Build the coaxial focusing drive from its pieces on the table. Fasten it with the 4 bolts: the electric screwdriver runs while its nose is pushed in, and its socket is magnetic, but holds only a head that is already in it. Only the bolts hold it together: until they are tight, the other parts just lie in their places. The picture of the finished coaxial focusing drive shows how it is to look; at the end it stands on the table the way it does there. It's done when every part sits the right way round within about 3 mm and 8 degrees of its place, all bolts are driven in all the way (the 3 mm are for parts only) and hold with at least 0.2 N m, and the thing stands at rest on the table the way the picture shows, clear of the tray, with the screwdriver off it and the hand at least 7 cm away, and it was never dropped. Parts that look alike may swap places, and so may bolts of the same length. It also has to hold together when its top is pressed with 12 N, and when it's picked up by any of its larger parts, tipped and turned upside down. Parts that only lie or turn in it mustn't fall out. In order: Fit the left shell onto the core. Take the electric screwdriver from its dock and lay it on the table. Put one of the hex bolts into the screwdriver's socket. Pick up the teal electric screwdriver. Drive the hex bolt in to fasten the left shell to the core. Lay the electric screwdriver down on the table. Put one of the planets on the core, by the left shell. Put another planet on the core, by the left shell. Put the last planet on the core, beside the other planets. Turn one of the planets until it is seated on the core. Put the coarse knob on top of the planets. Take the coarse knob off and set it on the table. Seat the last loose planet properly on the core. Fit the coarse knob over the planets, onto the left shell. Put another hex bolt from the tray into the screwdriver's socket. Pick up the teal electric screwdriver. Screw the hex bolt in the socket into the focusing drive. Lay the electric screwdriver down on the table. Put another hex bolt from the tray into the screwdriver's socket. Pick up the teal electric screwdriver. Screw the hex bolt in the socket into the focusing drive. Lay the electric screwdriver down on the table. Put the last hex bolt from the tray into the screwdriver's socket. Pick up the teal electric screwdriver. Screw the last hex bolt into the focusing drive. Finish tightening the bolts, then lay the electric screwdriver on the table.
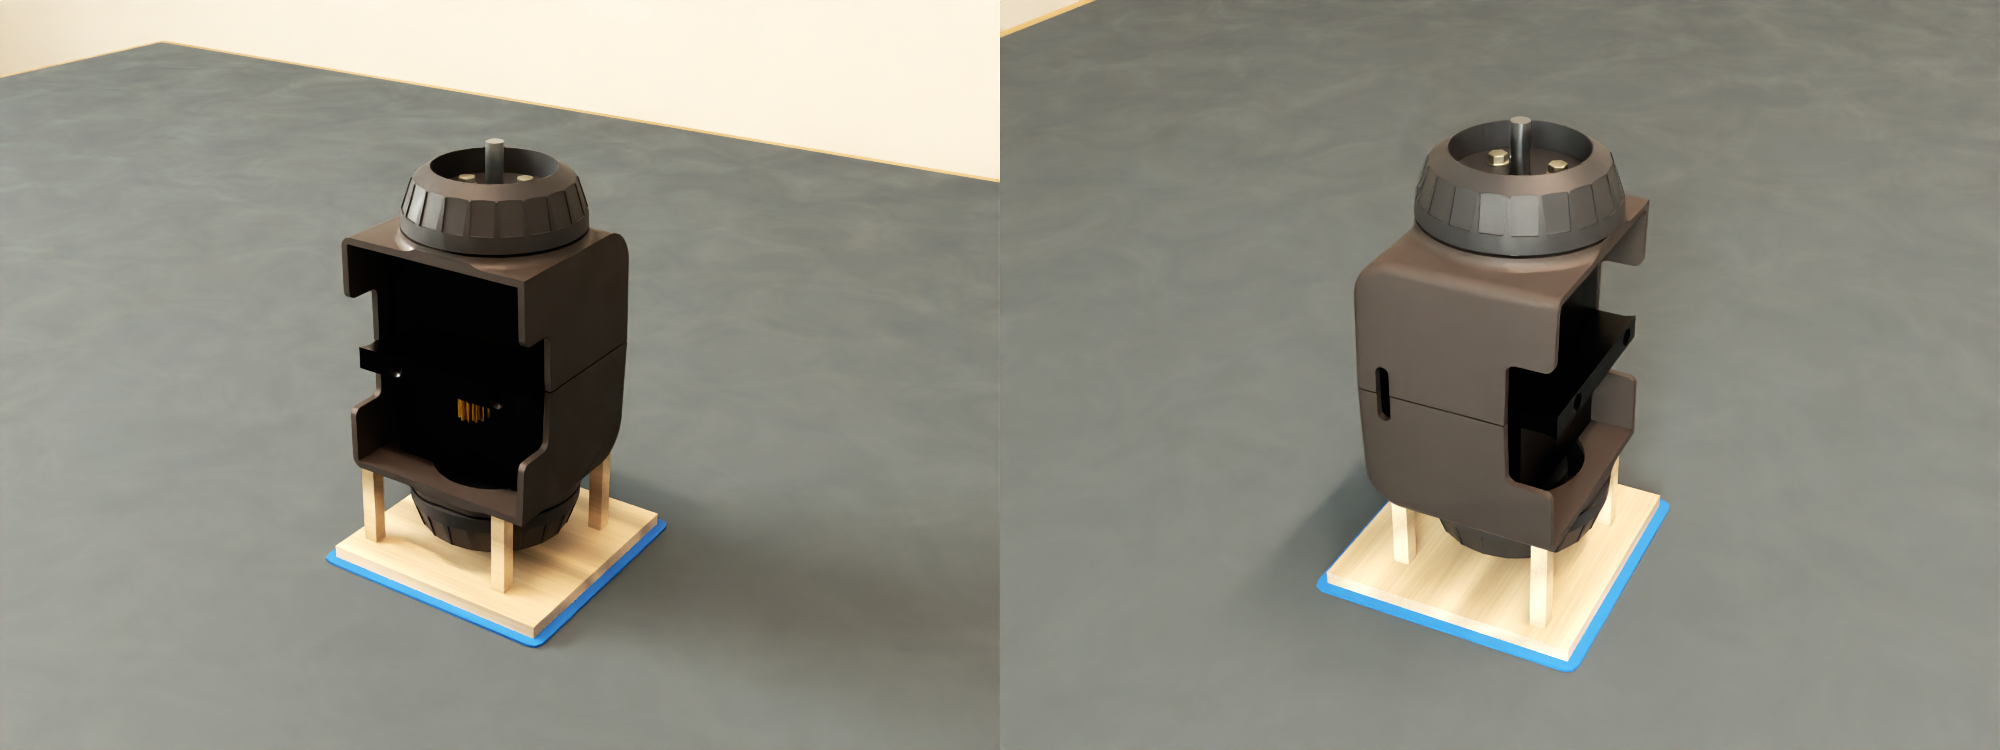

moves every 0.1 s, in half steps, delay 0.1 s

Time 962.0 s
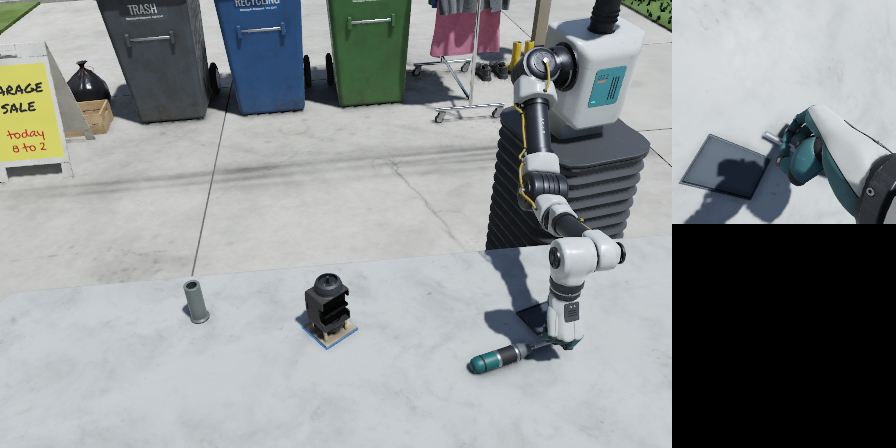C535 R611740474481586548521551417000t518541605i519554606m507545563r490543556l478541551e620696549

R557506521
R543508517
R524516511
R508524506500502500500
R496520501
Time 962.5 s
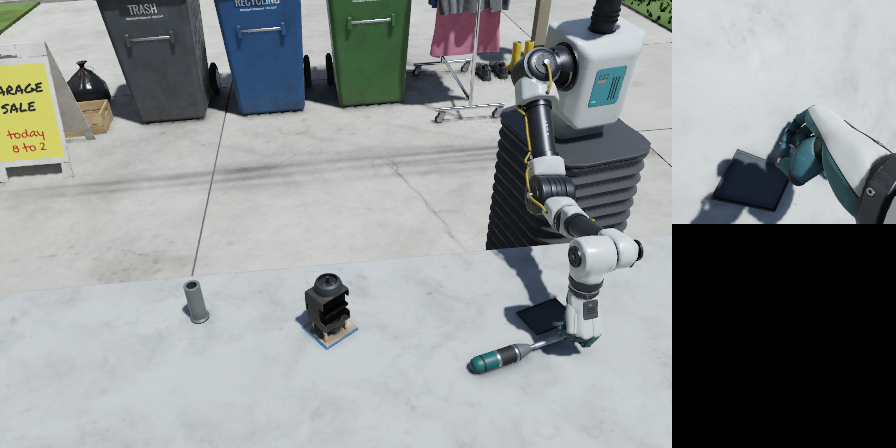C535 R621744478481586548521551416000t518541605i519554606m507545563r490543556l478541551e626701552

R492510500
hold
hold
R501496501
hold
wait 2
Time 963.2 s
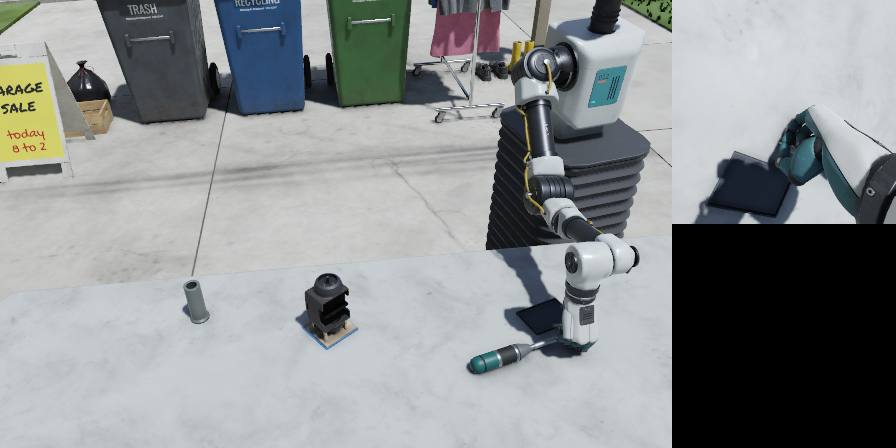C535 R619746477482586548520551416000t518541605i519554606m507545563r490543556l478541551e625701553

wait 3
R499496501500498500500
hold
R494496500
R494496500
R493496501
R494496500
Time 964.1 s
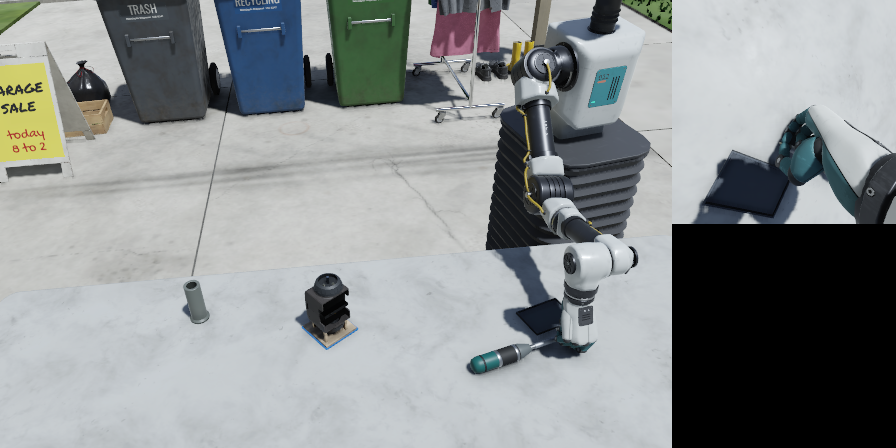C535 R619746477482586548521551417000t518541605i519554606m507545563r490543556l478541551e625701552

R494496500
R496498498
R494498503
R496498504
R497498503499500499500
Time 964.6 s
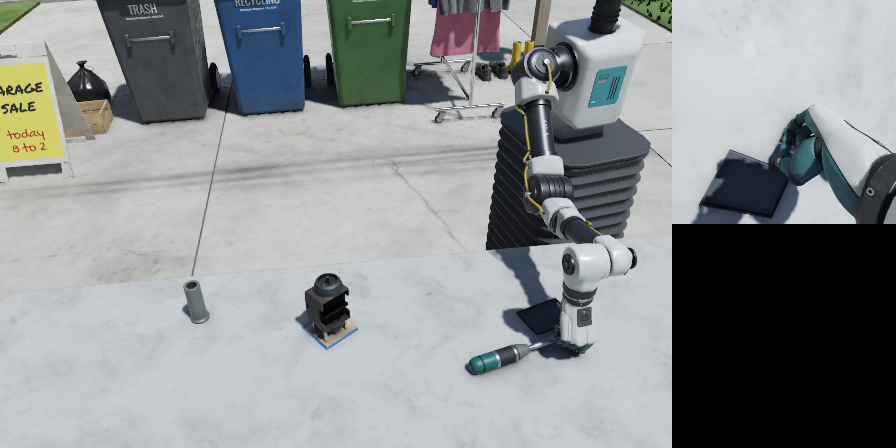C535 R618747477481586548521551417000t518541605i519554606m507545563r490543556l478541551e624700552

R497500500500500494500
R497500500503500489500
R496498501506500483500
R496496501508500479500
R496494501508500479500
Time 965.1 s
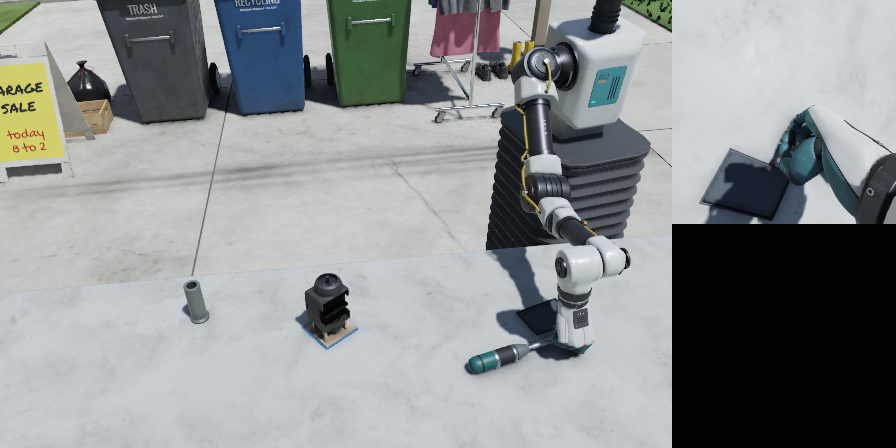C535 R618747477488586550526551418000t518541605i519554606m507545563r490543556l478541551e622699551

R496492501505502482500
R497492503502502485500
R497492500491500487500
R497494500479500489500
R496494501472500490500
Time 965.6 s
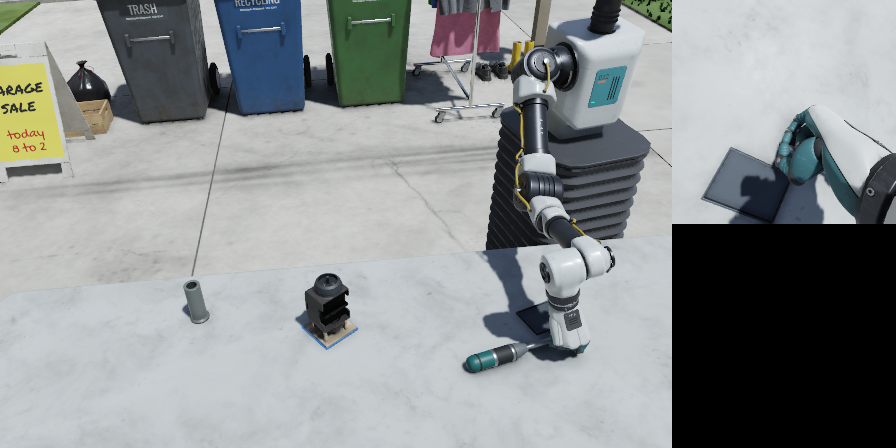C535 R617746476500587550532547418000t518541605i519554606m507545563r490543556l478541551e617697550

R498494504472500490500
R497494503472500490500
R499496501471500489500
R499496501471500489500
R499496501471500489500
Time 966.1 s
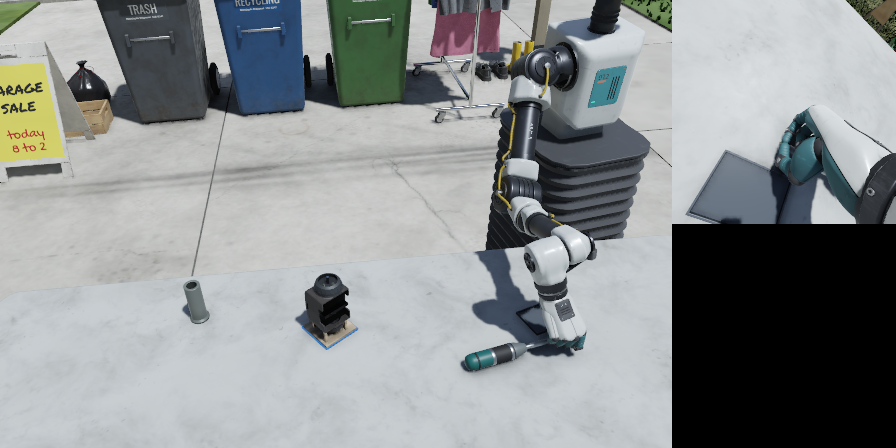C535 R617747475507596528535524410000t518541605i519554606m507545563r490543556l478541551e609707561

R499496501472500490500
R497496500472500490500
R499496499472500490500
R499494499471500489500i503488492
R499494501471500489500
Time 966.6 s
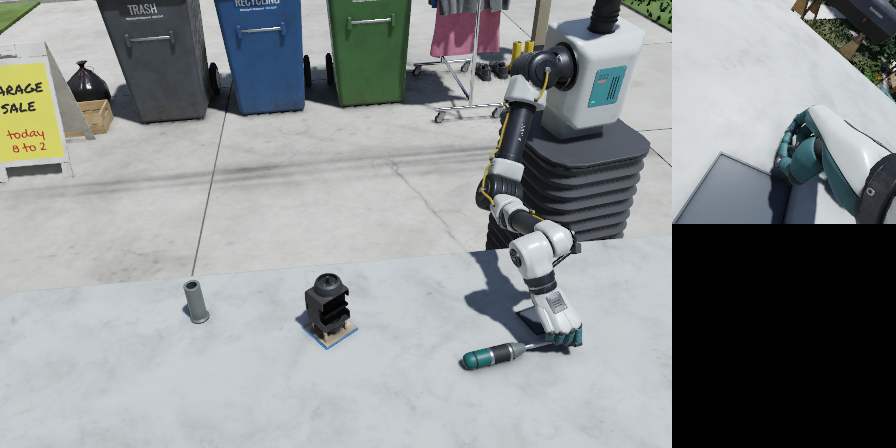C535 R617747474515599506536500407000t518541605i519554606m507545563r490543556l478541551e600712571

R497494503471500489500
R497496503472500490500
R497498503472500490500
R499498501472502490500
R499498501471502489500
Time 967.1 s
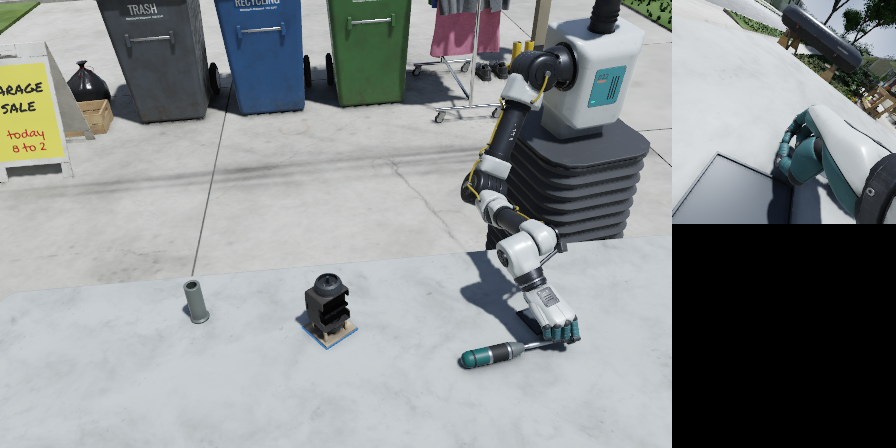C535 R616747473523596483535476410000t518541605i519554606m507545563r490543556l478541551e593714581

R497498500469500490500
R497498500469500490500
R499498499472500490500
R500496500479500492500
R499494501499500499500
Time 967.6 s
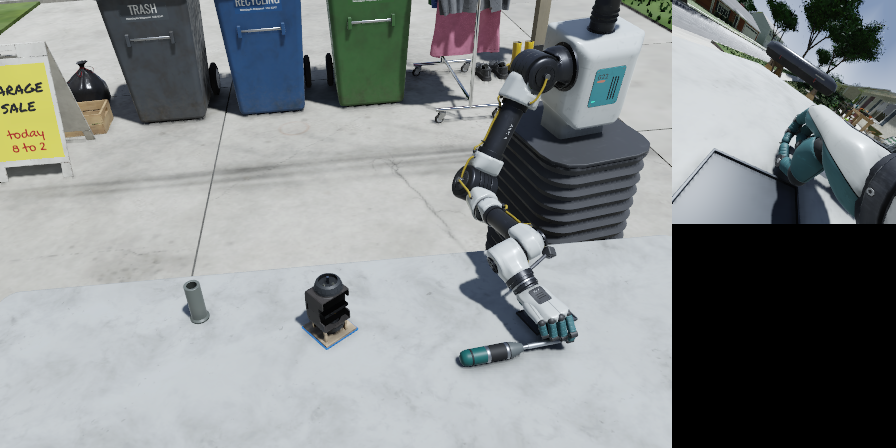C535 R616746472530587462532453418000t518541605i519554606m507545563r490543556l478541551e588715589

R497494503518500508500
R497494503529500511500
R497494503533500513500
R497496503535500511500
R499496501533500513500
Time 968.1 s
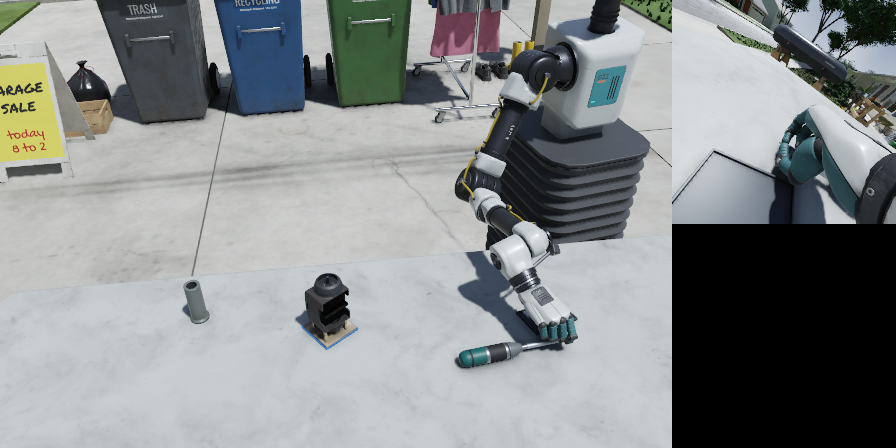C535 R615747473525594477534469411000t518541605i519554606m507545563r490543556l478541551e589714586

R499496501532500511500
R497496500532500511500
R497496500533500513500t500511493
R500494500533500513500
R499494501533500513500
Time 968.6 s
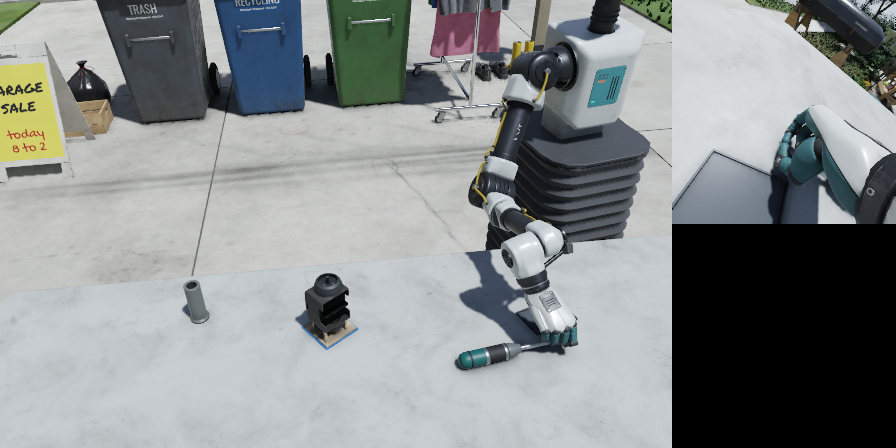C535 R615747474516599503536497407000t518541605i519554606m507545563r490543556l478541551e596712575

R497494503532500511500
R497494503533500513500
R497496503533500513500
R499496501532498511500
R500496503528498510500
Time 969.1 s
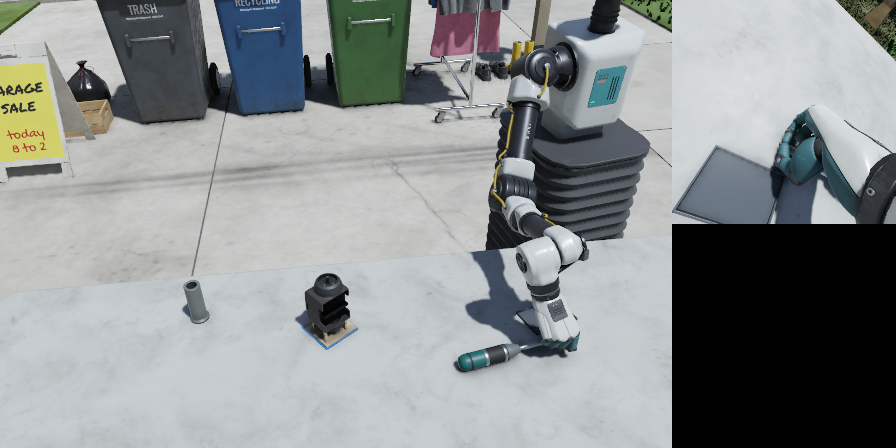C535 R613747475506595530534526410000t518541605i519554606m507545563r490543556l478541551e606706561

R498496504520500506500
hold
hold
hold
hold
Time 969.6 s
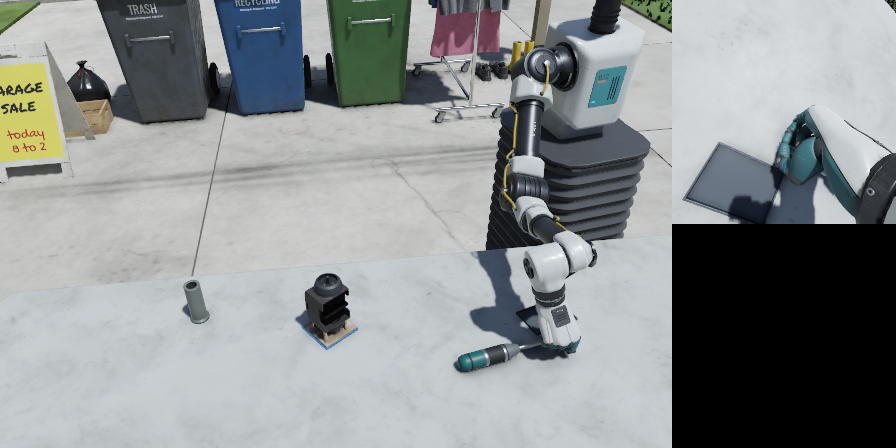C535 R613747475503591541533538414000t518541605i519554606m507545563r490543556l478541551e611701555

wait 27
Rt500511493
hold
hold
hold
hold
hold
hold
hold
hold
hold
hold
hold
Rt500506497i502494496
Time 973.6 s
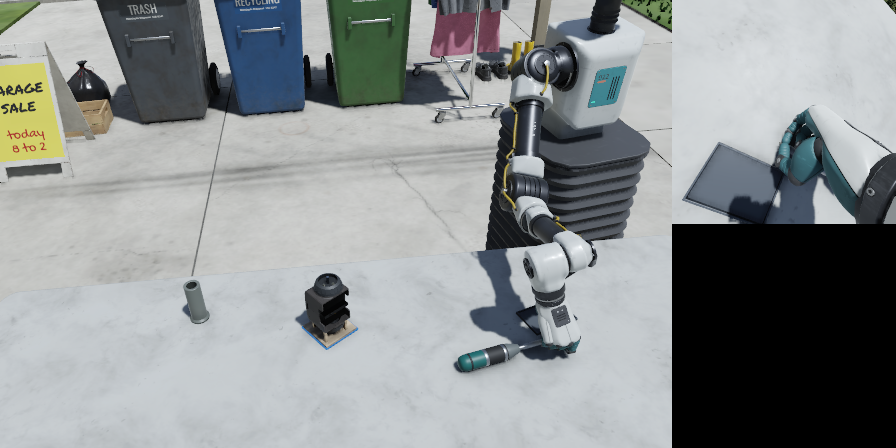C535 R613747475503591541533537414000t518541605i519554606m507545563r490543556l478541551e611701555

Rt500499500i500499500
R501496501t500498500i500502500
Rt500496500i498504500
Ri499504500
hold
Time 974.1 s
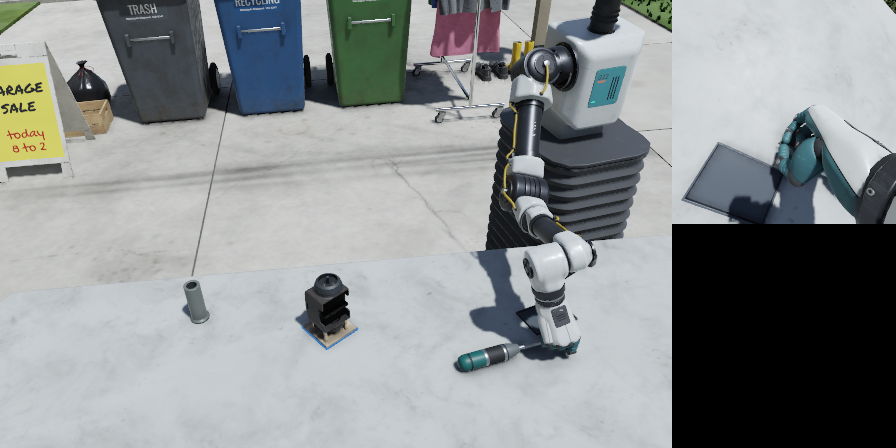C535 R613747475503591541533537413000t518538605i519556606m507545563r490543556l478541551e611701555

Rt500498501i500502501m500499504r500498504l500500502
Rt500498501m500498507l500499503
Rm500499508r500498507l501498506
Rm500500506l500499504
R503490503t499499500i499501500m500501504r500500504
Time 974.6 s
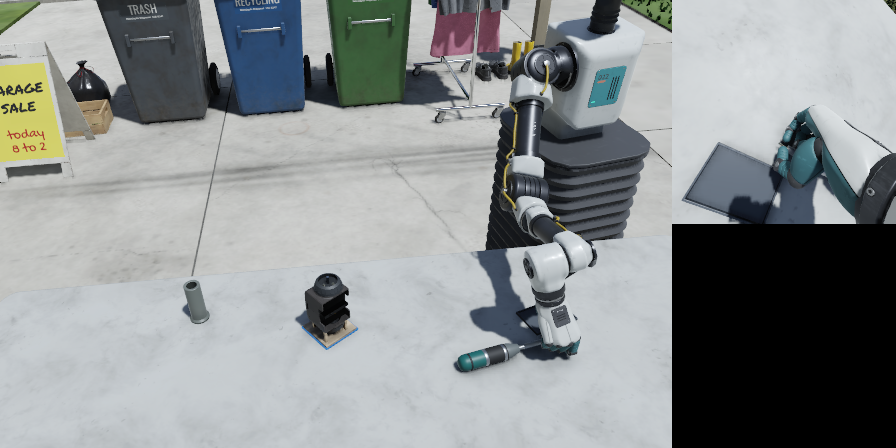C535 R613747475503591541533537413001t518535606i519559607m507543570r490541562l479540555e611701555

R504480504r500500502l500500502
R504470504t500498500i500502500m499500502r500500502
R501464504497500500500l500500502
R490464498494500500500m500500501r500500501
R471468492490500501500l500500501
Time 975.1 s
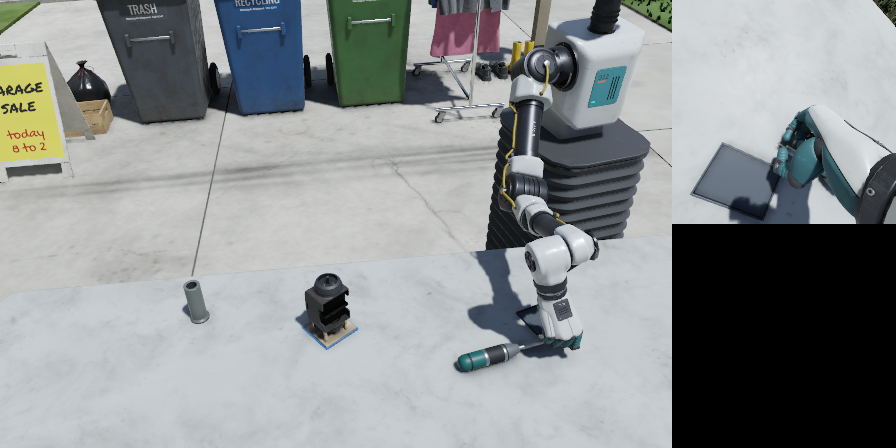C535 R613742475503592540533536413004t518533606i518561607m506543574r490541565l478540558e610701555

R446470482483500502500l501499501
R423470476476500503500
R409466469470500503500
R402462468467500503500
R401462469466500501500
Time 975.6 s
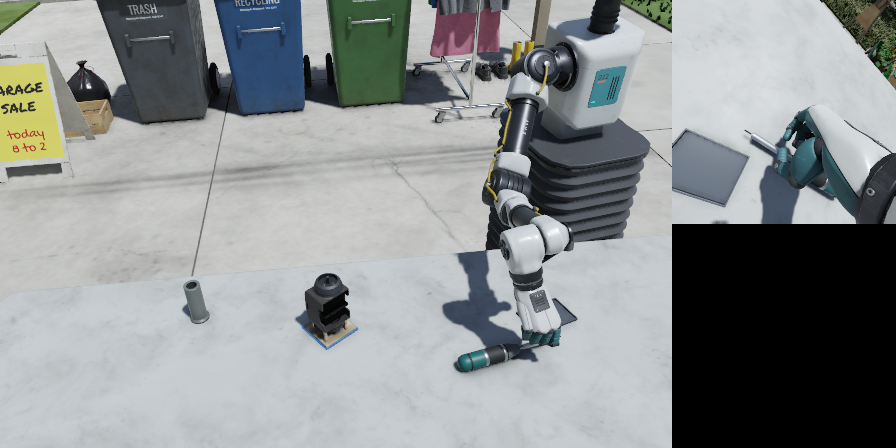C535 R597735469501597524533522408004t518533606i518561607m506544574r490541566l479539559e600699556

R403466472469500502500
R418472475472500502500
R437478482479500503500
R461490490486500502500
R479504495
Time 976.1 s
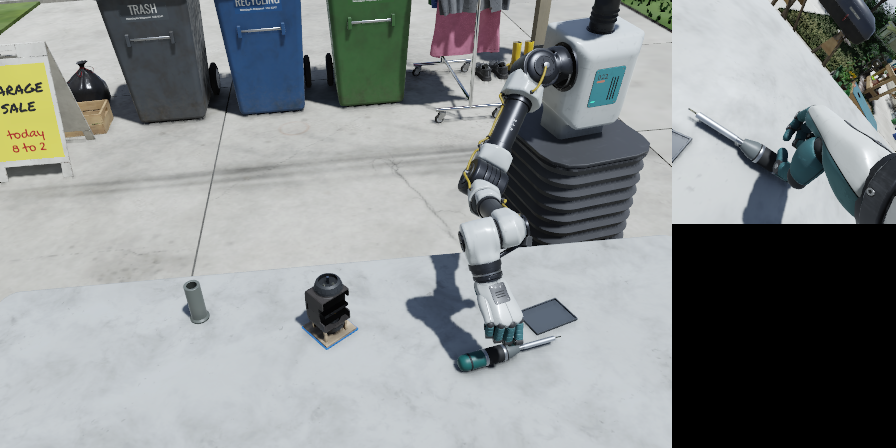C535 R577729462500600502533502406004t518533606i518561607m506544574r490541566l479539559e586694560

R494510500497500500500
hold
hold
R500496503
R500496503
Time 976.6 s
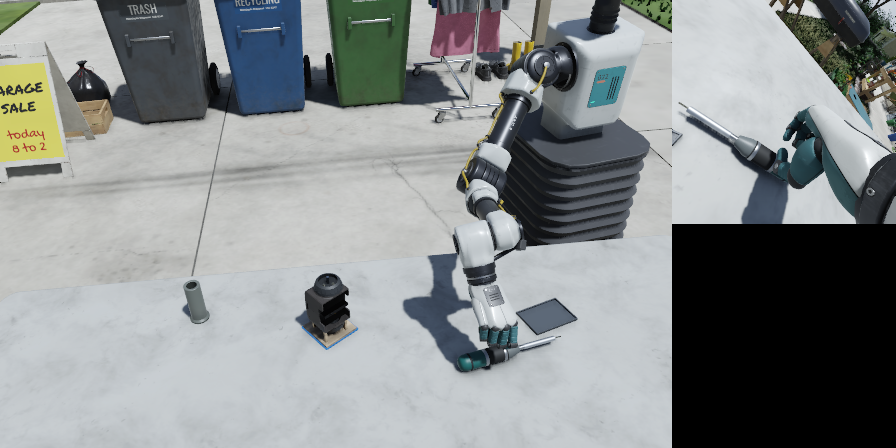C535 R576731461500600500533500406004t518533606i518561607m506544574r490541566l479539559e585694560

hold
hold
hold
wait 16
Rt500498503i499503504m500500502r500500501
Rt500488513i498514515m499503518r500498510l500499503
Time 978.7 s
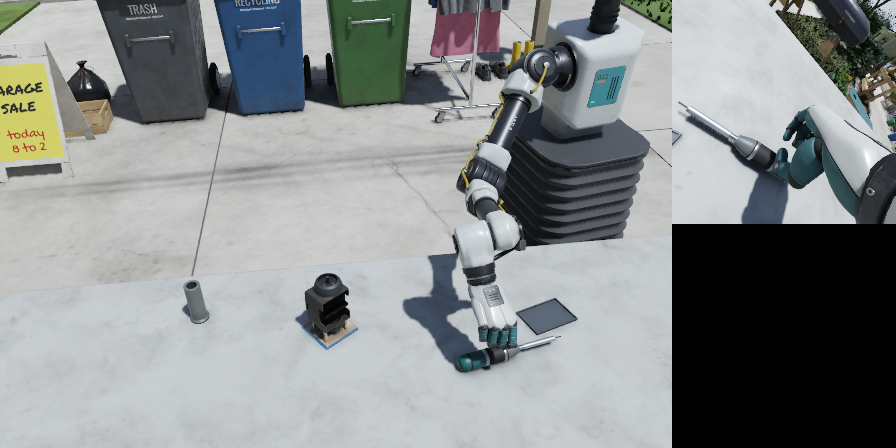C535 R575731461500600500533500406004t518533606i518561607m506544574r490541566l479539559e585693560

Rt501471518i500531518m498522541r498507535l501498520
Rt500465514i503536511m498544545r496537552l498518543
Rt498472505i505528501m499553531r495562542l493554542
Rt497483499m500541510r498550520l490563521
Rt497491498m500522501r502532502l495543500
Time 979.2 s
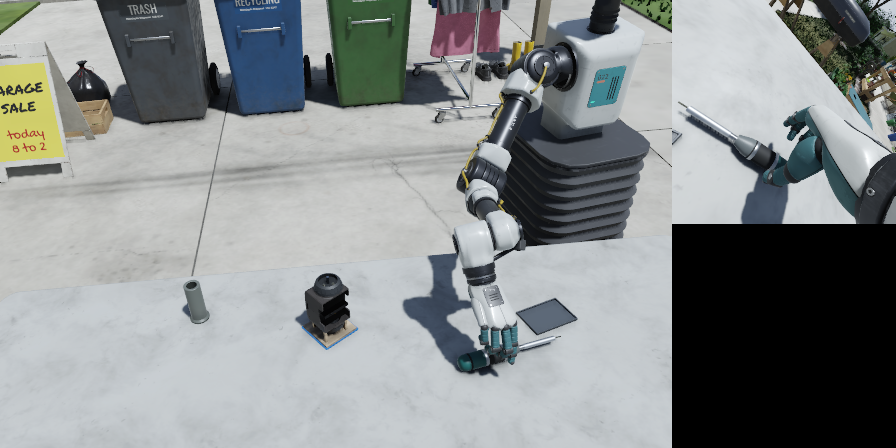C535 R575731461500600500533500406081t518497625i520601626m504584625r486573620l477557605e585693560

Rm500509499r502514498l499518493
Rl501507496
Rr500503499
hold
R501498504t500505501i500495501m500495499r500493500l500494503
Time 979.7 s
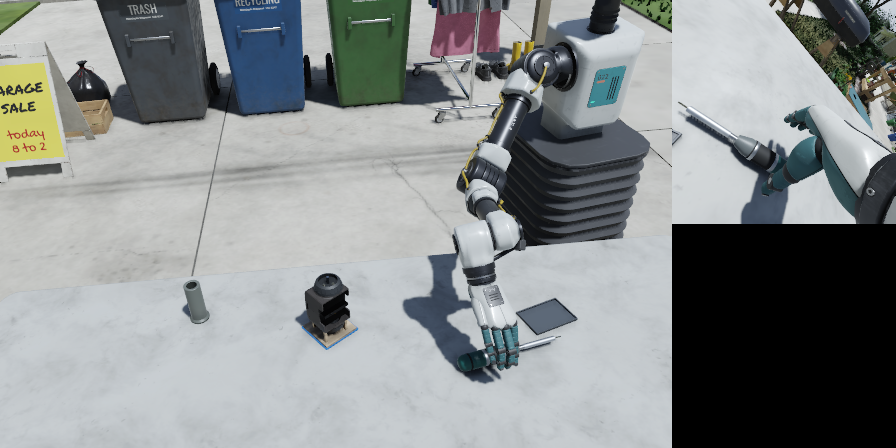C535 R576731461500600500533500406096t515488623i521606624m504606626r487607621l472602604e585693560

R500508506500502500500t500511501i500488501m500489499r500487500l500489505
R498518510499504499500t500515501i500486501m500488500r500488500l500489505
R497532514499506499500t500513500i500489500m500487500r500488500l500492502
R495536515500506500500t500511500i500490500m500488501r500489500l500495501
R495536513500506500500t500508500i500496500m500497500r500493500l500499500
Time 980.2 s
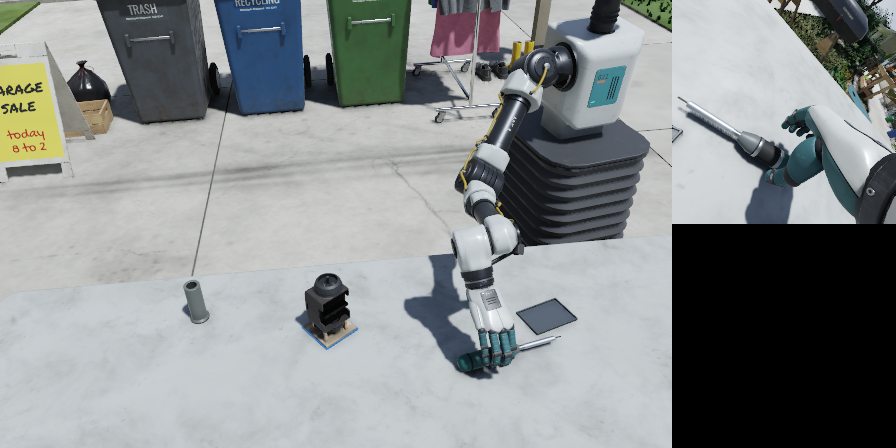C535 R575736463500600499530499405070t515505624i521589626m504590625r488590621l473587609e584695562

R498530507t501520499i499489500m500494500r500496500l500499500
R501524504t502531495i499483499m500491499
R503518503t502526495i500484498m500490499
R501510504t499485501i500506500m500501500
Rt499484502i500505500m500499500r500493500l500494500
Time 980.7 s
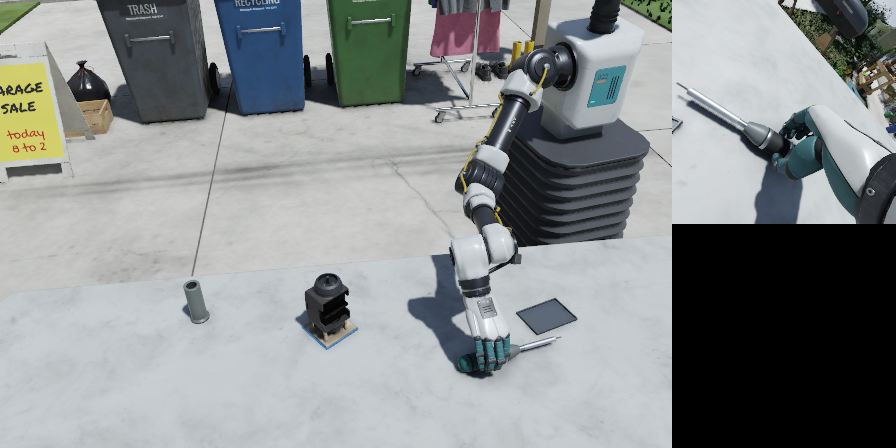C535 R574742464500600499528499404032t516528622i521573625m504578625r488584621l473586609e585697564

R503506500t499484502m500499501
Rt500497500i500499500r500495500
Rt500502500
Rt500506500i500495500m500495500r500495500l500496500
Rt500505500m500494500
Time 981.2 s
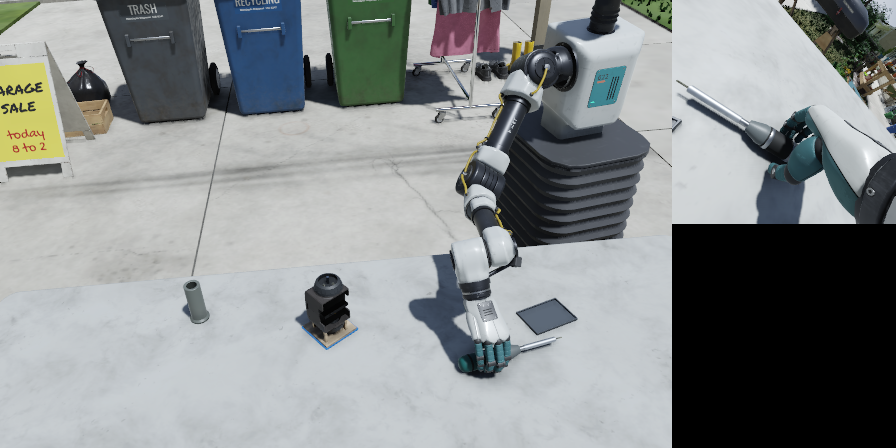C535 R574744463500600499528499404049t515514624i521578625m504578626r488578621l473580609e585698564

Rt500505500i500495500m500494500r500495500l500496500
Rt500505500i500495500m500494500r500495500l500496500
Ri500495500m500494500r500495500l500496500
Rt500504500i500495500m500500499r500495500l500496500
Rt500501500i501500500r500495500l500496500
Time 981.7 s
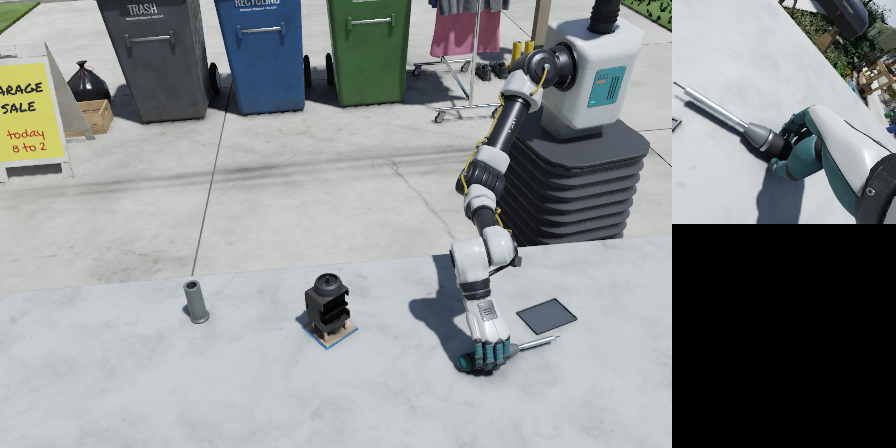C535 R574743463500600499528499404034t515521625i521570625m504570626r488569622l472573609e585698564

Rt501513497i500495498m500495498r500499500l500494500
Rt502525493i500488497m500491498r500497499
Rt503534488i499482495m500489497r500494498
Rt503532489
Rt503532489i499481495m500488497l500499500
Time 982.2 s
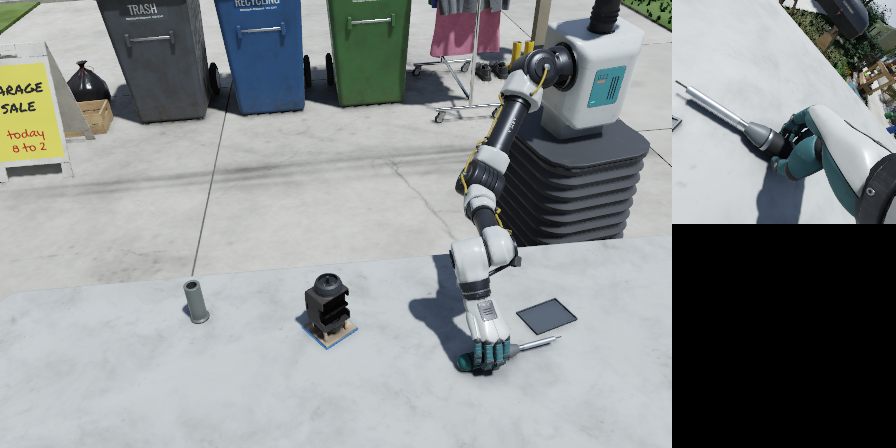C535 R574744463500600499529499404030t515524624i521569625m504569625r487569622l472566610e585698564

hold
hold
Ri500482494m501489496
hold
hold
